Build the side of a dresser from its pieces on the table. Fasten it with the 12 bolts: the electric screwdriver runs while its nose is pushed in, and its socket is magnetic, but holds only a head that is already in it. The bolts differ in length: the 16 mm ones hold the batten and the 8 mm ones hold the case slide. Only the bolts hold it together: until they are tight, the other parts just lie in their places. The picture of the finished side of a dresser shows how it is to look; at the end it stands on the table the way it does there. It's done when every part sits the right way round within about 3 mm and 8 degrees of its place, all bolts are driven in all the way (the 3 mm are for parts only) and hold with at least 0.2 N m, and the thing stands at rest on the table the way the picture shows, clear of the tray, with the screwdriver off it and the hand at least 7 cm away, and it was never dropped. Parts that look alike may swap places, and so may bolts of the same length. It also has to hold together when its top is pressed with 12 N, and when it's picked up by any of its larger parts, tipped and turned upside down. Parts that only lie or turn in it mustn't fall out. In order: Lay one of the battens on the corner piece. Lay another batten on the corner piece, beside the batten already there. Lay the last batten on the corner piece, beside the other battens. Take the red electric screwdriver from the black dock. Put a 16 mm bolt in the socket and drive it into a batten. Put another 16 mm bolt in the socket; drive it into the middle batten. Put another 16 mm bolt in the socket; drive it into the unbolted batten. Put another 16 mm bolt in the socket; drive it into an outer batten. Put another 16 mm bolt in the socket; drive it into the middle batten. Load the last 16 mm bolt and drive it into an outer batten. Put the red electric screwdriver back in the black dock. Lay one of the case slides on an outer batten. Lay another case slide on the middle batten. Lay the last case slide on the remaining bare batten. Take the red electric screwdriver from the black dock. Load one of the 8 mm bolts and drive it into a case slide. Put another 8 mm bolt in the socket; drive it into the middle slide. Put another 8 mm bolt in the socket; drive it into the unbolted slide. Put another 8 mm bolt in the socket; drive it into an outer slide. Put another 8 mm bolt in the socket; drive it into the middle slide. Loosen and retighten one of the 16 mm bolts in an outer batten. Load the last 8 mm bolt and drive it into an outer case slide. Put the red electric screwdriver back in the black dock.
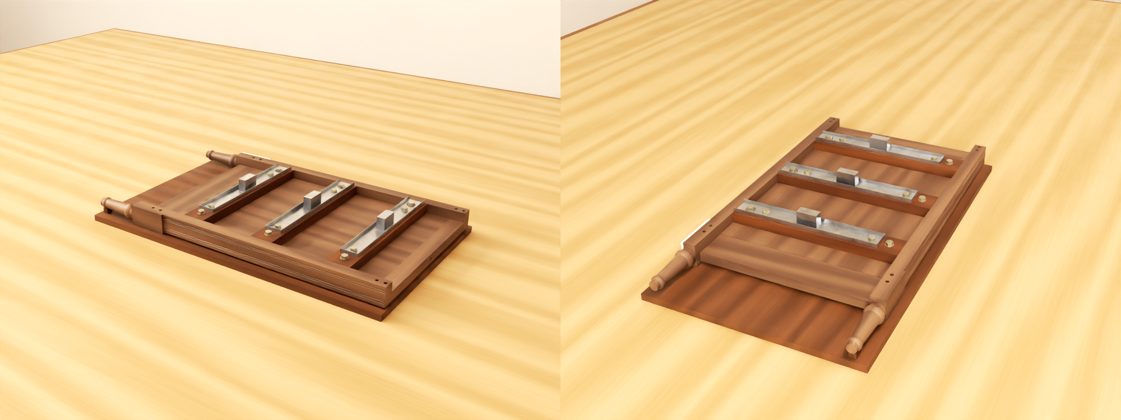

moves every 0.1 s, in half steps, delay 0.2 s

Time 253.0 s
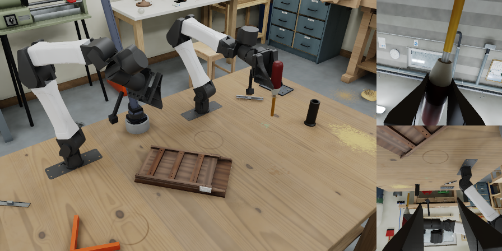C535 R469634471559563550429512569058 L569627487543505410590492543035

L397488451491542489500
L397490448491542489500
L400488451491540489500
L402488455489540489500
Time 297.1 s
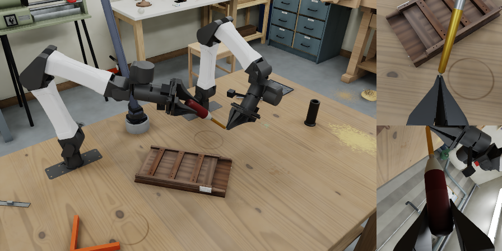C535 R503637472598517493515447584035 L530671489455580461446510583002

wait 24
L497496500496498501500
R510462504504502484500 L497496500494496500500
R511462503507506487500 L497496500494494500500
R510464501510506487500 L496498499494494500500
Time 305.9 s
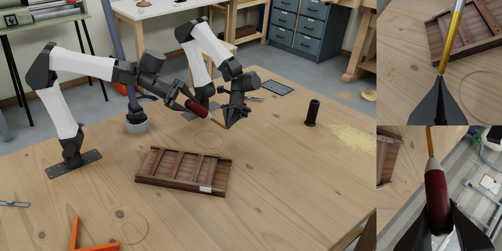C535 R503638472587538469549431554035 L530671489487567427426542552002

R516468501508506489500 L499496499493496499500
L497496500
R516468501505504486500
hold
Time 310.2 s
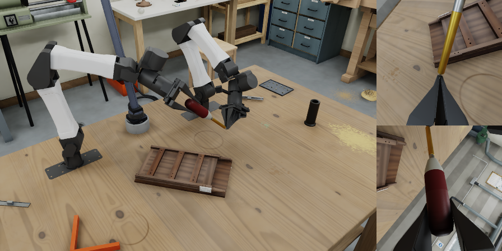C535 R503638472585542467553431549035 L530671489491564424424545547002

hold
hold
L500498503
L503494506
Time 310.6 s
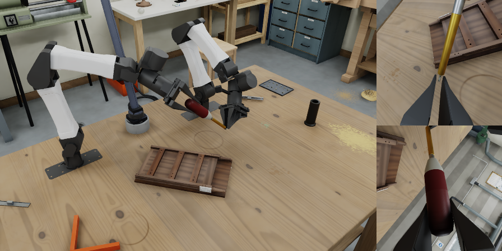C535 R503638472585542467553431549035 L530671489491564423424546547011

L504492510500502500500
R516470498503502486500 L510490515501504499500
R518470493497498492500 L514486517501512493503
R521470484489492497500 L511480511503522486500
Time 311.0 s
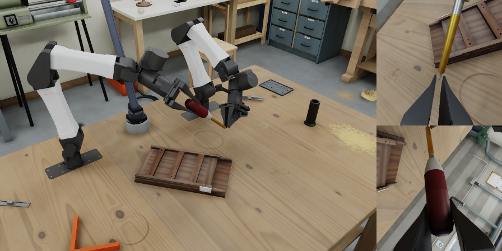C535 R503638472585542467553431549035 L530670490491564423425546547011

R521468470476484507500 L507478496501534479497
R519468452466474517500 L498482476501544473497
R516468440459468525500 L491486458501552467497
R513468435458464526500 L484492442499560463497
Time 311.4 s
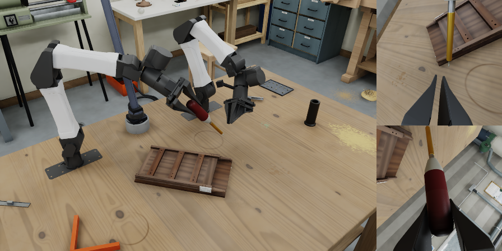C535 R504638468583547469555443561035 L533666491486566426439553559007

R509466431459460527500 L478500431498566462500
R505466426461456529500 L473508424497568460500
R500472428465458525500 L471512424495568462500
R499480432471462516500 L469516426494566466500
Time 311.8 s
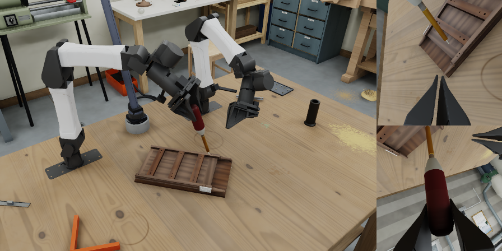C535 R503636455575561475547477585035 L529665479474570434480563575006

R502492443480472509500 L464522426492566468497
R509500459487482502500 L456528427491568466500
R515502473493490496500 L451534427490570465500
R517498483 L447540432490568468500
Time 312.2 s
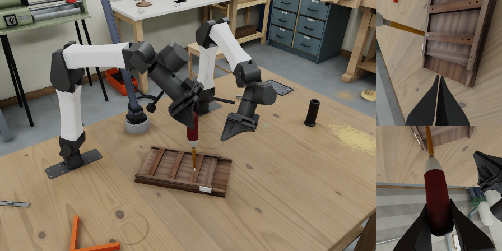C535 R500636443569570480529499596035 L523668465464575444528566570000

R515494490 L445548439490562473500
R515492493 L445554447490556476500
L456556460491546480500
L470550474493532487500
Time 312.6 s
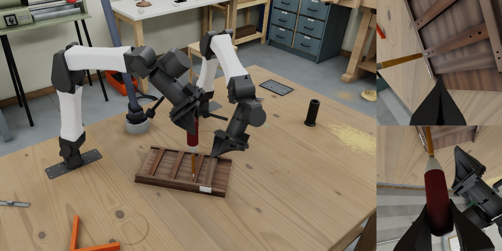C535 R501639442568571481526500597035 L513676452458579455566560544000

L481542485496518493500
L493532493
L500522497
hold
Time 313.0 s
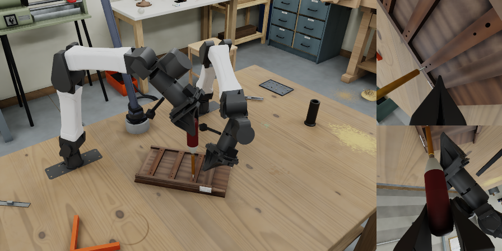C535 R501639441568571481526500596035 L507685448456581460578556528000

hold
hold
hold
hold
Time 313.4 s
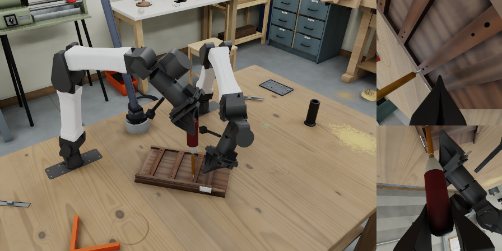C535 R501639441568571481526500596035 L507687447456581460578556528000

hold
hold
hold
hold
L501502499
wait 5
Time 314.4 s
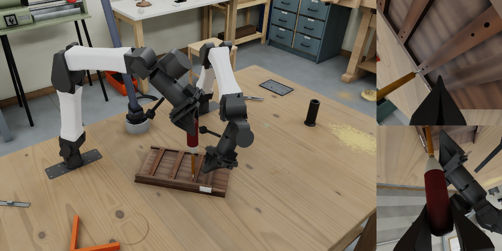C535 R501639441568571481526500596035 L507687447456581461578556528000

hold
hold
hold
hold
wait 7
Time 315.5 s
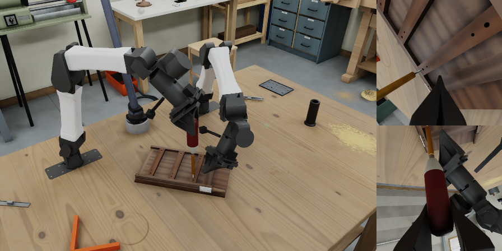C535 R501639441568571481526500596035 L507687447456581460578556528000

hold
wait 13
R515486493
R514490488
R514490486
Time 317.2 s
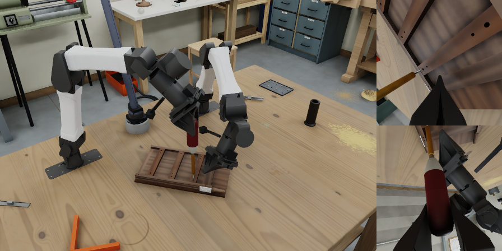C535 R501639441568571482526500596035 L507687447456581460578556528000

R514490488
R514488494
R516490498
R516490498
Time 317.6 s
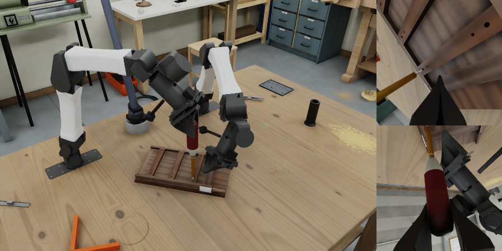C535 R501641440568571481526500596035 L507687447456581460578556528000

R514488497
R515488496
hold
hold
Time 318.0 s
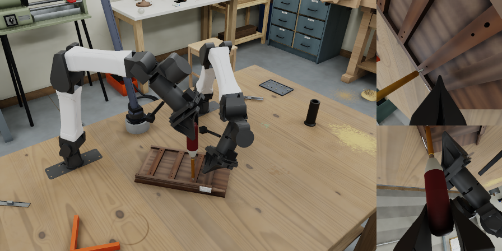C535 R500642440568571481526500596035 L507687447456581460578556528000

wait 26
R514486497
R516488498
R516490498
R514488497
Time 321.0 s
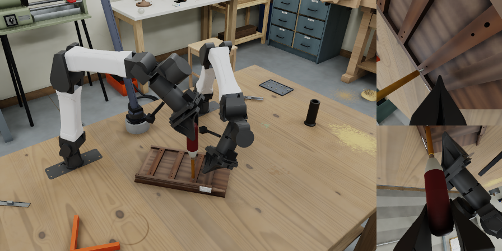C535 R500642440568571481526500596035 L507687447456581460578556528000

R514488497
hold
R513486498
R513486498497500492500
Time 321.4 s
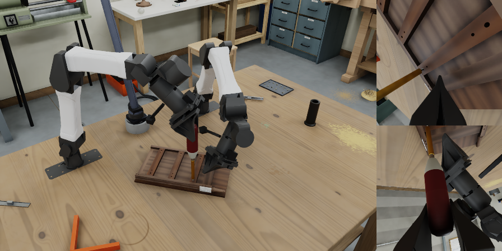C535 R501644440568571482526500596035 L507687447456581460578556528000

R513488498497500494500
R510488498
R508490500499500496500
R506494500
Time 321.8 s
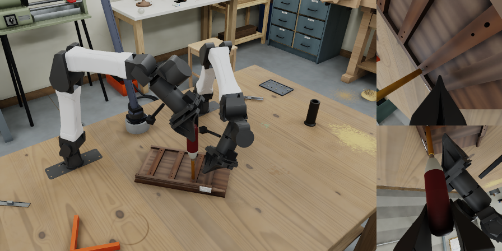C535 R501644440568571481526500596035 L507687447456581460578556528000

R506494500500498497500
hold
hold
R506494500
hold
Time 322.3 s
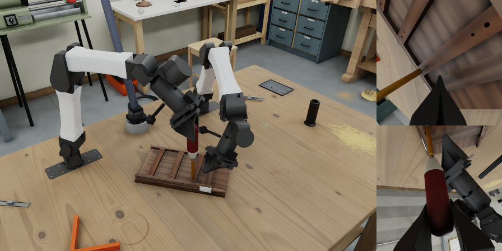C535 R501644440568571481526501597035 L507687447456581460578556528000

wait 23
R504496501 L503504500
R504500501499500499500 L506508500
R501504501499500501500 L506510500501500499500
R499508501500500503500 L506512500501498499500
R493514502500500506500 L506512500
R489520503502500507500 L507512501501498499500
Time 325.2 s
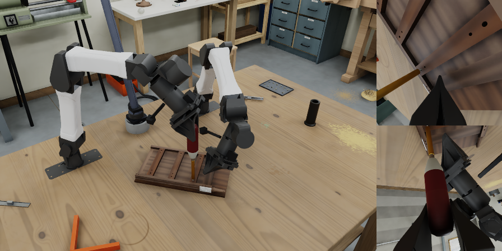C535 R501644440568571481526501597035 L508688448457581461578555529000

R484524502503500511500 L507512501
R482528502503500514500 L504510501503500497500
R479530505 L504510501
R477530506504500515500 L506510503
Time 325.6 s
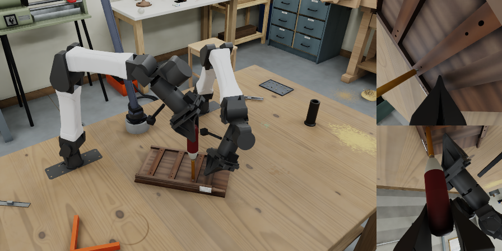C535 R501644440568571481526501597035 L508689448457581461578555529000

hold
R476528507
R475530506
R476530505
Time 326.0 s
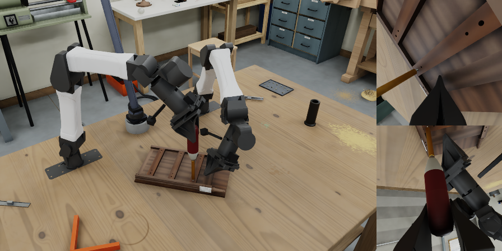C535 R501645440568571481526501597035 L508689448457581461578556530000

hold
hold
hold
hold
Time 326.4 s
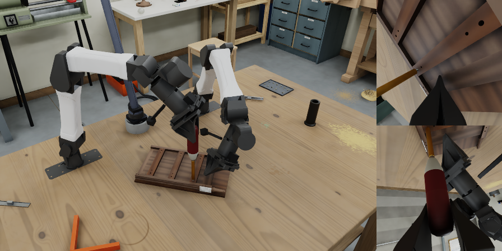C535 R501645440568571481526501597035 L508689448457581461578556530000

hold
R476530507
hold
R476530507
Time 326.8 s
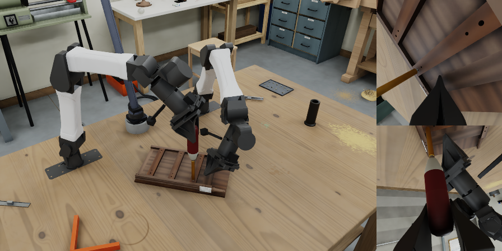C535 R501645440568571481526501597035 L508689448457581461578556530000

hold
hold
hold
R475528506
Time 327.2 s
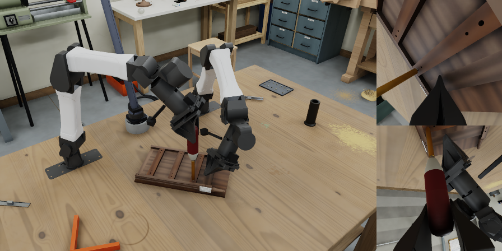C535 R501645440568571481526501597035 L508689448457581461578556530000

R475530506
hold
hold
hold
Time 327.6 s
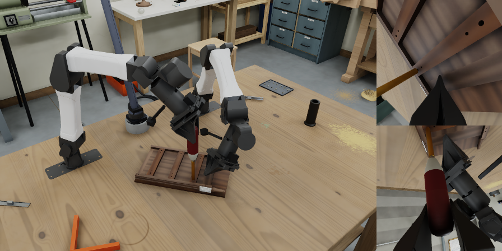C535 R501646440568571481526501597035 L508689448457581461578556530000

R476530507
hold
hold
hold
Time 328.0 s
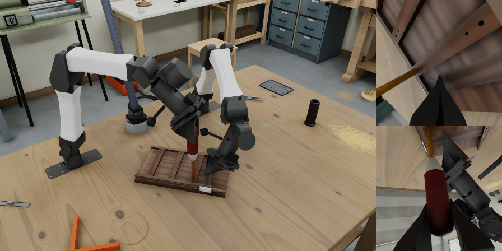C535 R501646440568571481526501597035 L508689448457581461578556530000

hold
R475530506
hold
hold
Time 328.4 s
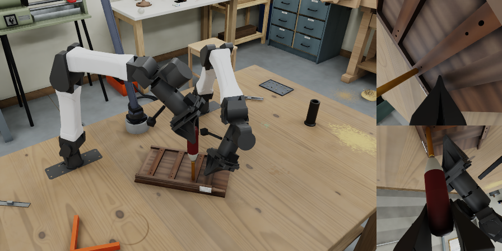C535 R501646440568571481526501597035 L508689448457581461578556530000

R476530507
R475532509
hold
hold
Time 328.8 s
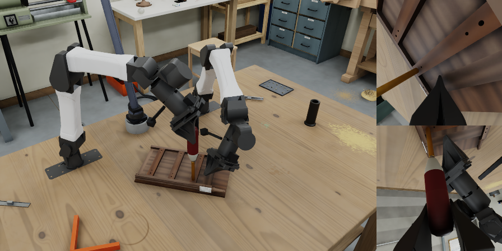C535 R501646440568571481526501597035 L508689448457581461578556530000

hold
R476530505
hold
R476530507
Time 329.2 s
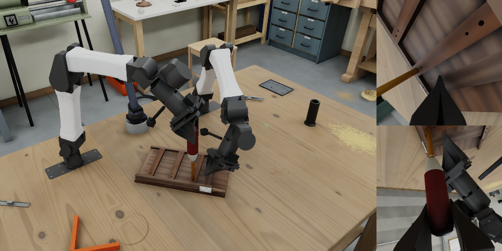C535 R501646440568571481526501597035 L508689448457581461578556530000

R476530507506502517500
hold
R475530506
hold
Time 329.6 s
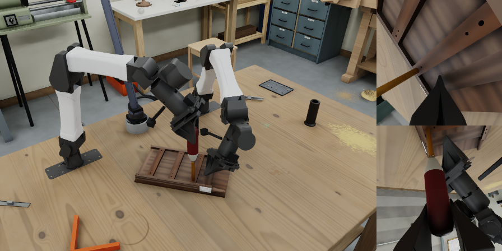C535 R501646441568571482525501597035 L508689448457581461578556530000

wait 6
R480524506504502513500
R485514504504502510500
R494502500503502503500
R506490497500502497500
R511480497500502494500
R515472496500502492500
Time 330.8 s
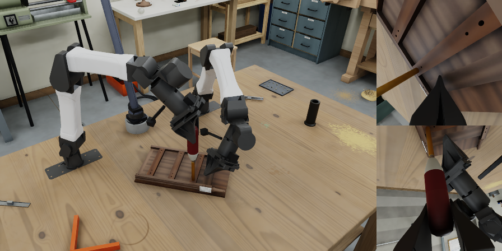C535 R501646440568571481525501597035 L508689448457581461578556530000

R517460497498502490500
R514446497
R513440496
R510450496
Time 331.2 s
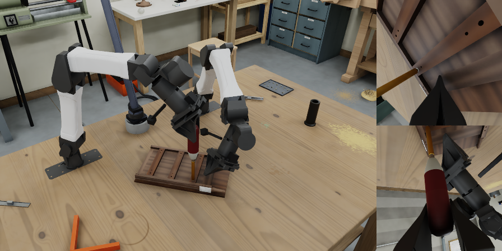C535 R501643440567572481526501597035 L508689448456581461577556530000

R510464496
hold
hold
hold
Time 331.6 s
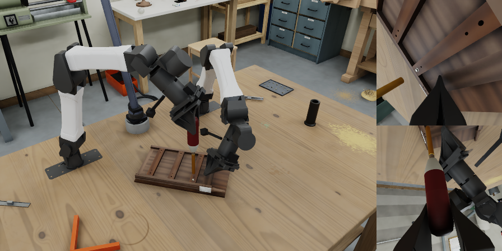C535 R501637440568571481526501597035 L508689448456581461577556530000

hold
hold
hold
hold
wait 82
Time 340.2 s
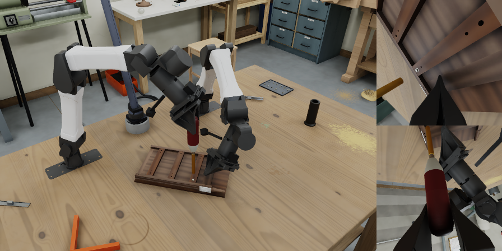C535 R501637440568571481526501597035 L508689448456581461577556530000

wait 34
L507506501
L506500500501500496500
L506486500500498497500
R511482497500502492500 L514474503
R511476500500502489500 L531462508500494497500
R513468507503506483500 L555464518501488496500
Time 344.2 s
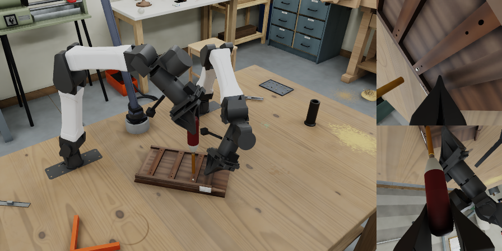C535 R501637440568571481526501597035 L508689448457581461578556530000

R510454518508514472500 L581476531506480494500
R508444532516520460500 L598486542506476494500
R501442545523526450500 L605492549508474494500
R492444551530528443500 L603494555508474494500
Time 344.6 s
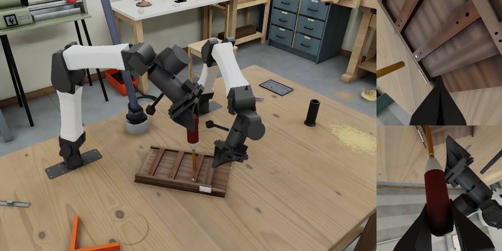C535 R501634441570568480531496595035 L517682450461582459576554536000

R484448554536528440500 L599492562508474494500
R477452553537524439500 L590490568507474496500
R472456549539520440500 L586488575508472497500
R475460540533514446500 L582490579508472497500
